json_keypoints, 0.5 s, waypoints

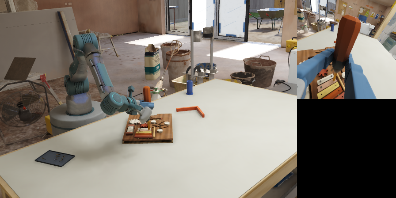R 610 67 167, -8 94 -33, 100 9 0, 33. Base. Camera 1688 -878 713, -71 62 -34, 67 74 -5
{"arm": {"points": [619.9, -45.9, 206.5, 583.6, 64.5, 166.6, 636.7, 69.2, 166.7]}, "base": [0.0, 0.0, 0.000]}

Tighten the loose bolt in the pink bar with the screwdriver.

{"arm": {"points": [618.2, -45.9, 201.7, 589.8, 65.3, 161.5, 629.2, 68.4, 161.4]}, "base": [0.1, -0.9, 0.000]}
